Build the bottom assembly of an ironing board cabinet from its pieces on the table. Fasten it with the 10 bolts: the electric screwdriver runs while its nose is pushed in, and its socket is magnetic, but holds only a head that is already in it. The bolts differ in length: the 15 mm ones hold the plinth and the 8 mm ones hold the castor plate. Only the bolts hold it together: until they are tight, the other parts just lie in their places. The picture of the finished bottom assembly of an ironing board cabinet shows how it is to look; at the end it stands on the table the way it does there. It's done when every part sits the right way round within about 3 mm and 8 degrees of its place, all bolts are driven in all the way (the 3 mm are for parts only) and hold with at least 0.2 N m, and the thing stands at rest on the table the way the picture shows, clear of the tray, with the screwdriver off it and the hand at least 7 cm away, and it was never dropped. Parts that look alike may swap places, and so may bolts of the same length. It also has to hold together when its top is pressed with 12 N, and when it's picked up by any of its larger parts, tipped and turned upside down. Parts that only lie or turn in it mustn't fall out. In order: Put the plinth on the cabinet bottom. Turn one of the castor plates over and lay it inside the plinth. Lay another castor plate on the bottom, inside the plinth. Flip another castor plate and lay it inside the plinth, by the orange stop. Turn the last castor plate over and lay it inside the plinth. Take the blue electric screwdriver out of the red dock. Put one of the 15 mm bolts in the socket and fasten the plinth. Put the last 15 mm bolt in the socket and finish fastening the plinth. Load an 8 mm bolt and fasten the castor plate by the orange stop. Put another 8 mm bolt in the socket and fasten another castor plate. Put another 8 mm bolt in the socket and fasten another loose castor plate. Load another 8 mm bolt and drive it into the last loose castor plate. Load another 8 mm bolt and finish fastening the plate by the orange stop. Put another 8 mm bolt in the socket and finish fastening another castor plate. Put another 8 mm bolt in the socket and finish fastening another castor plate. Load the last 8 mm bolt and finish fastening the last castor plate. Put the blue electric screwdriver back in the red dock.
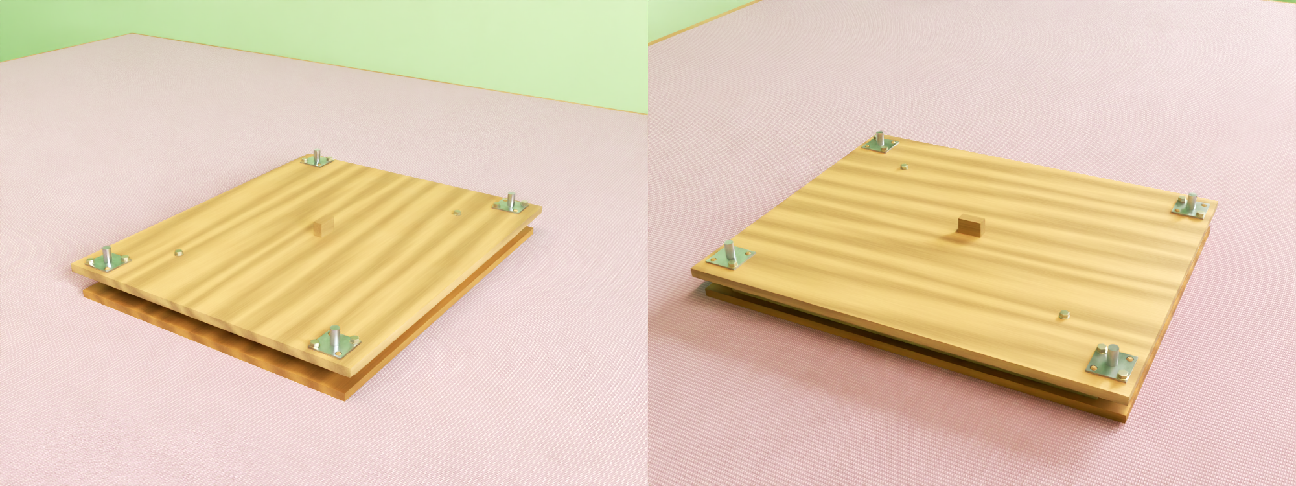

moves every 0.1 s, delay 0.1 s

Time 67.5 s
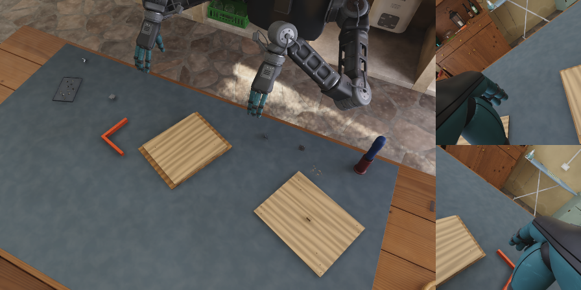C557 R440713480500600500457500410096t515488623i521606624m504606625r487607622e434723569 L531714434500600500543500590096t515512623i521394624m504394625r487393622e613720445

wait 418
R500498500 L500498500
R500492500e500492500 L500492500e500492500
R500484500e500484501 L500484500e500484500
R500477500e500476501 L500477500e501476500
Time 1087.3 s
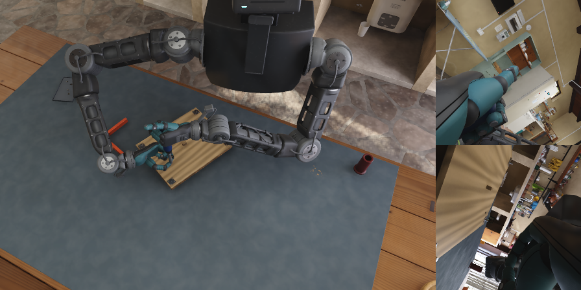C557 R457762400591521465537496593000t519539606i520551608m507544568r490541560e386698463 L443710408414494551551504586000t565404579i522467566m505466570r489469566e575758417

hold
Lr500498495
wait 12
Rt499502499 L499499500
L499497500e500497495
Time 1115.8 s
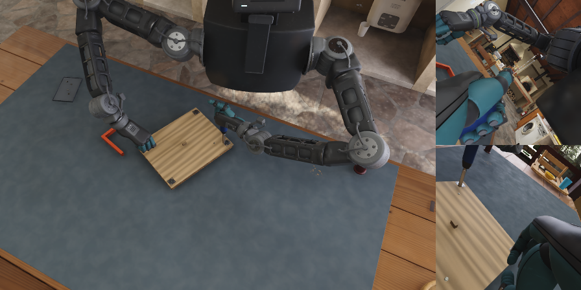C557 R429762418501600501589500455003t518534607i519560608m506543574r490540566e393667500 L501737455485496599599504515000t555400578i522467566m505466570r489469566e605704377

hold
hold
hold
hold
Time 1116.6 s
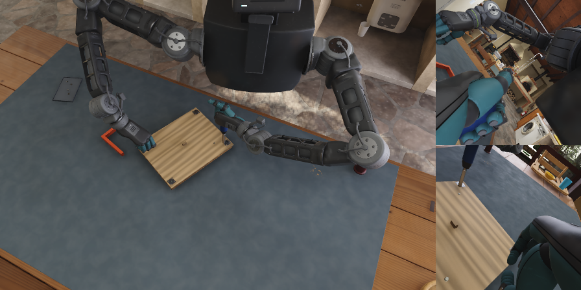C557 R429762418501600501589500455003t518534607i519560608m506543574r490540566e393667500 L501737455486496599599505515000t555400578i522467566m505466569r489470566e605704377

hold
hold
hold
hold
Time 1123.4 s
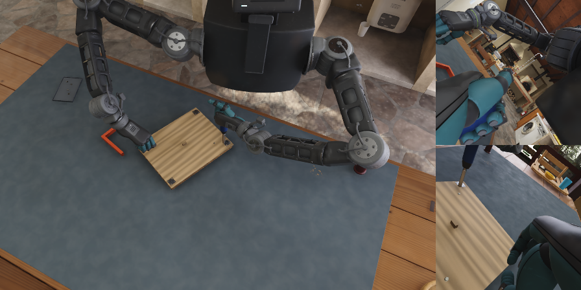C557 R429762418501600501589500455003t518534607i519560608m506543574r490540566e393667500 L501737455486496599599505514000t555400578i522467565m505467569r489470566e605704377

hold
hold
hold
hold
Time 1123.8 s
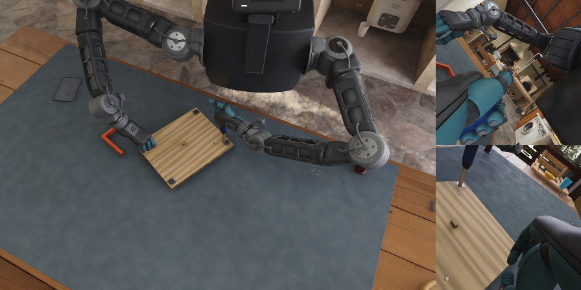C557 R429762418501600501589500455003t518534607i519560608m506543574r490540566e393667500 L501737455486496599599505514000t555400578i522467565m505467569r489470566e605704377

hold
hold
hold
hold
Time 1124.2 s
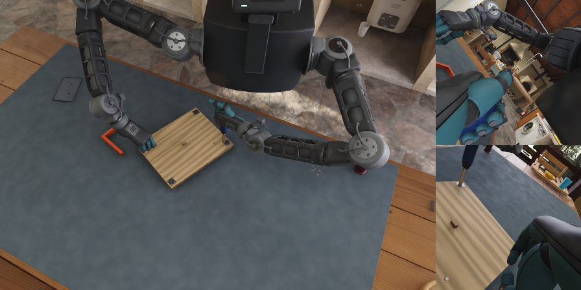C557 R429762418501600501589500455003t518534607i519560608m506543574r490540566e393667500 L501737455486496599599505514000t555400578i522467565m505467569r489470566e605704377

hold
hold
hold
hold
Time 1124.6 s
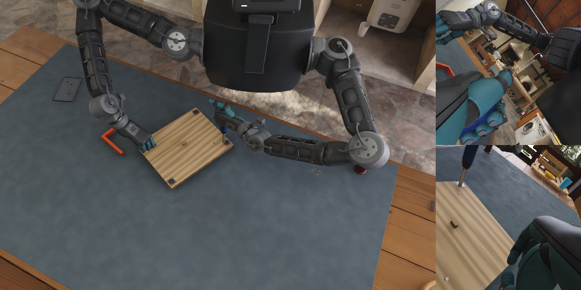C557 R429762418501600501589500455003t518534607i519560608m506543574r490540566e393667500 L501737455486496599599505514000t555400578i522467565m505467569r489470566e605704377

hold
hold
hold
hold
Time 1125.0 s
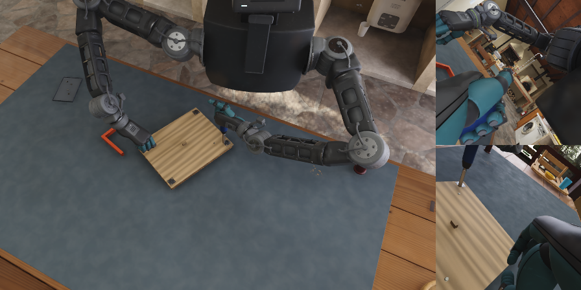C557 R429762418501600501589500455003t518534607i519560608m506543574r490540566e393667500 L501737455486496599599505514000t555400578i522467565m505467569r489470566e605704377

hold
hold
hold
hold
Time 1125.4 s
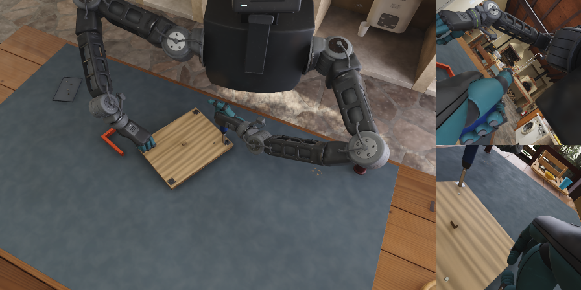C557 R429762418501600501589500455003t518534607i519560608m506543574r490540566e393667500 L501737455486496599599505514000t555400578i522467565m505467569r489470566e605704377

hold
hold
hold
hold
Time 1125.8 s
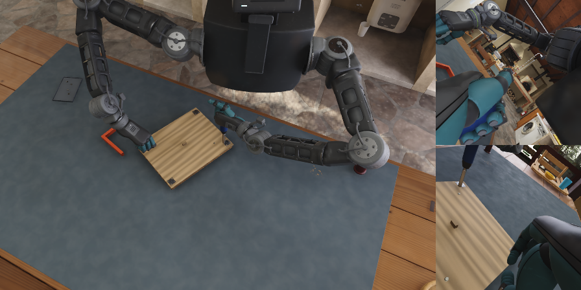C557 R429762418501600501589500455003t518534607i519560608m506543574r490540566e393667500 L501737455486496599599505514000t555400578i522467565m505467569r489470566e605704377

L500501499
L500498499
L500494499
L500491500
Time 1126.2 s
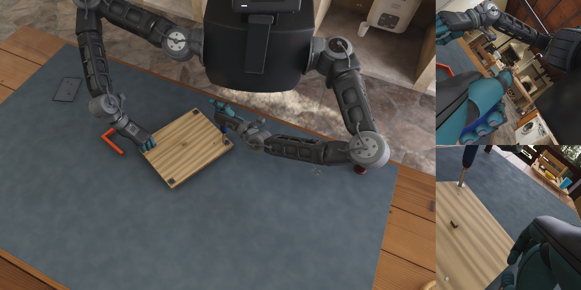C557 R429762418501600501589500455003t518534607i519560608m506543574r490540566e393667500 L501736455486496599599504515000t555400578i522467565m505467569r489470566e605703377

L500483500
L500475500
R500500500 L500470499500500500500
L501467500
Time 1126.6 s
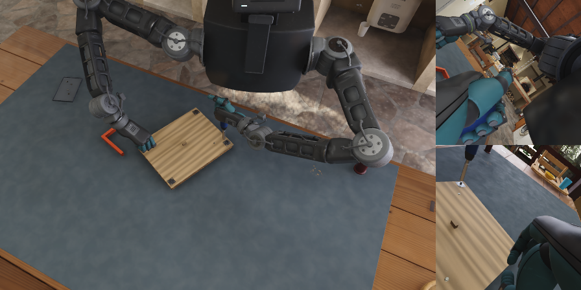C557 R429762418501600501589500455003t518534607i519560608m506543574r490540566e393667500 L501728455485495599599504515000t555400578i522467565m505467569r489470565e607700377

L500471500
L500479500
L500489500
L500496500
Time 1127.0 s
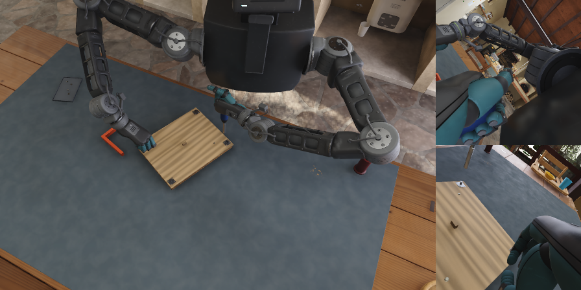C557 R429762418501600501589500455003t518534607i519560608m506543574r490540566e393667501 L501718455485495599599504515000t555400578i522467565m505467569r489470565e609693377

hold
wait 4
B500500498
B503499488
B507497471
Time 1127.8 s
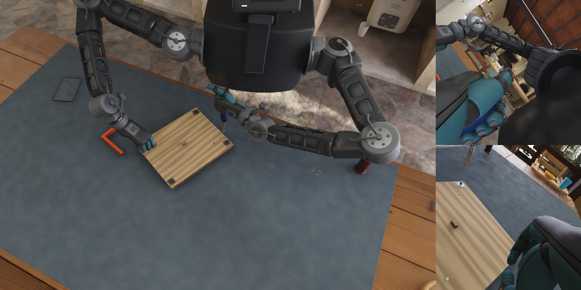C557 R429762418501600501589500455003t518534607i519560608m506543574r490540566e393667501 L501718455486494599599504515000t555400578i522467565m505467569r489470565e609693377

B512496453
B515496440
B517495434
B518496433
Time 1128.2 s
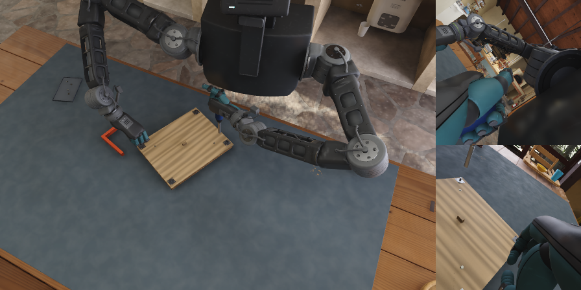C557 R422762426501600500583500445003t518534607i519560608m506543574r490540566e396667513 L497718454497494600600504503000t555400578i522467565m505467569r489470565e595693364

B517497438
B514498448
B509499464
B504500482
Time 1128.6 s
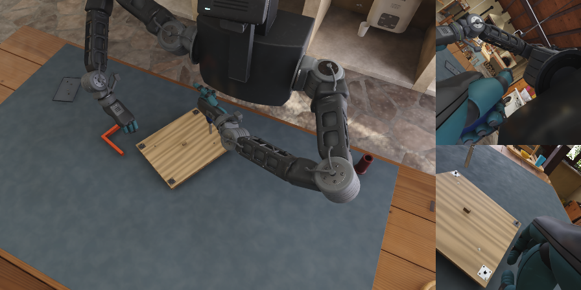C557 R412762439501600500572499431003t518534607i519560608m506543574r490540566e402667529 L492717453515494599599504485000t555400578i522467565m505467569r489470565e572693347

hold
hold
hold
hold
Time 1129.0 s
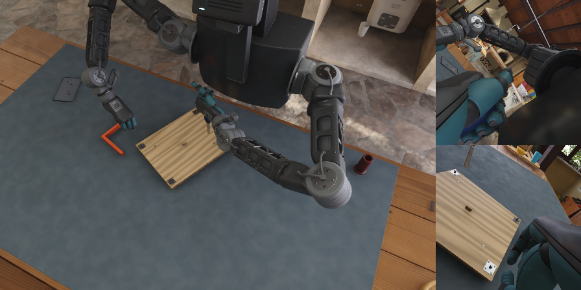C557 R412762442501600500570500428003t518534607i519560608m506543574r490540566e404667532 L491718453518494598598504482000t555400578i522467565m505467569r489470565e568693345

hold
hold
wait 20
R496502504501497501500 L495499497499499501500
R489506510501493502500 L487499493500497502500
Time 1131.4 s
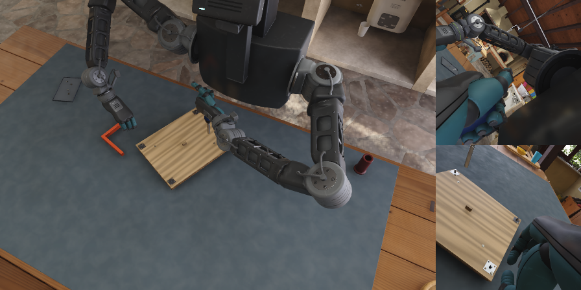C557 R412762442501600500570500429003t518534607i519560608m506543574r490540566e404667532 L491718453518494598598504482000t555400578i522467565m505467569r489470565e568693345

R479510517502488503500 L477498487500493503500
R470513525503483505500 L469498482500490504500
R466515531503479506500 L464497477500488504500
R464516534503476506500 L462496476500486503500
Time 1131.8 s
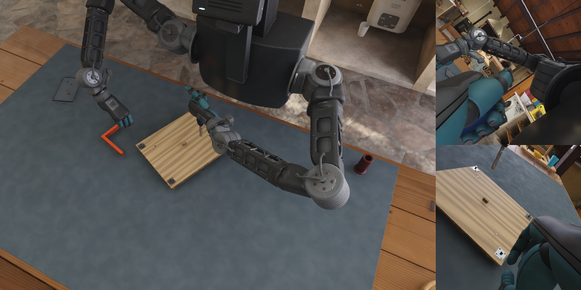C557 R404765449496600503580505441003t518534607i519560608m506543574r490540566e403668531 L483717449510494599599508491000t555400578i522467565m505467569r489470565e568697345

R463516534503475505500e496507497 L461495474499484502500
R463515535502475505500 L461495473499484501500
R464515535502475504500 L462494471499483500500
R463514534502475504500 L464491470499483499500
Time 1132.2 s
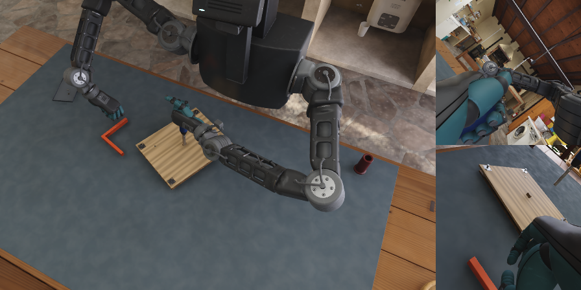C557 R388772463488599502595512472003t518534607i519560608m506543574r490540566e402670530 L466716438489495599599511511000t555400578i522467565m505467569r489470565e569705346

R462514534502475503500 L466491468499483498500
R462513535501475502500 L467491466500483498500
R462512537501474501500 L470491466501483498500
R462512538502474501500 L472490466501483498500
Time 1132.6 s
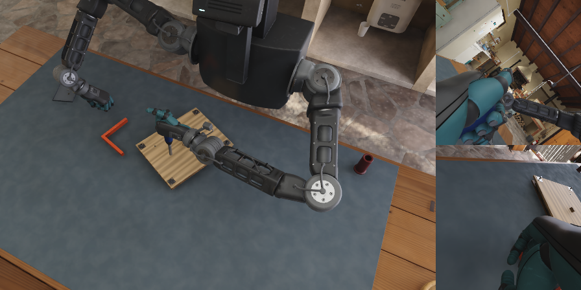C557 R373778477484599498598516507003t518534607i519560608m506543574r490540566e399672527 L450712425467495594594509534000t555400578i522467565m505467569r489470565e570715349

R462511537502474500500 L475490468501484498500
R461510536502474500500e493511494 L478491470501486498500
R460508536503474499500 L483493477501489499500
R461507536503473499500 L489495485501493500500
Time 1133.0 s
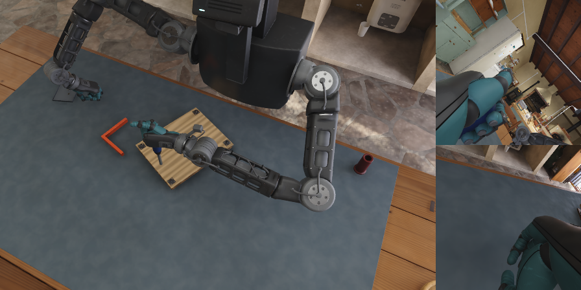C557 R357782493486599494589515543003t518534607i519560608m506543574r490540566e396675524 L439708411447495585584506553000t555400578i522467565m505467569r489470565e569730356

R462507537503473498500 L495498492501496500500
R461506537504473497500 L498498497500498500500
R461506537505472496500
R460505536506472496500 L500499500
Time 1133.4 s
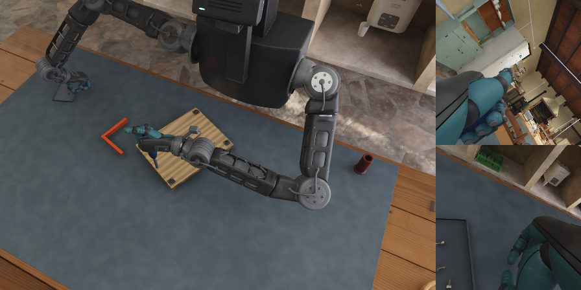C557 R341785509492599494567510574003t518534607i519560608m506543574r490540566e393679520 L435707407441494581580505559000t555400578i522467565m505467569r489470565e568734360

R463505534506473497500
R467505530506476497500
R475503524505481497500
R482502515504487498500
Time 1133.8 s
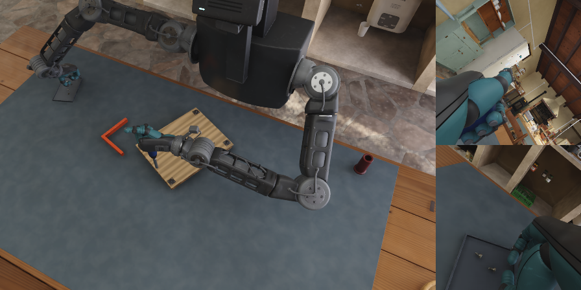C557 R327787523500600500535500594003t518534607i519560608m506543574r490540566e390686515 L435707407441493580580505559000t555400578i522467565m505467569r489470565e568735360

R490501507502493500500
R496501502
hold
R500500500
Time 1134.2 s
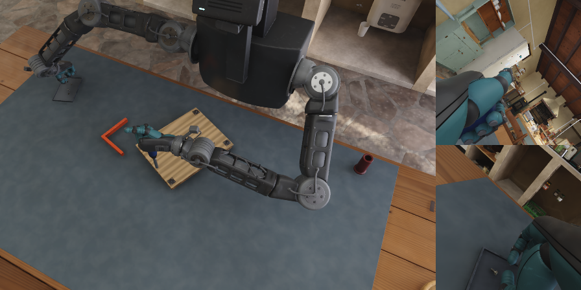C557 R322788528502600503523496597003t518534607i519560608m506543574r490540566e389688513 L436707407441493580580505559000t555400578i522467565m505467569r489470565e568735360

hold
hold
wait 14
R497503500
R494507501
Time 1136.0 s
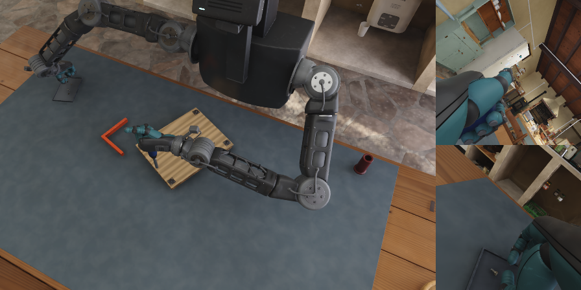C557 R322788528501600503523497597003t518534607i519560608m506543574r490540566e389688513 L436707407441493581580505559000t555400578i522467565m505467569r489470565e568735360

R493510501
R494510501
R496509501
R498507501500501501500
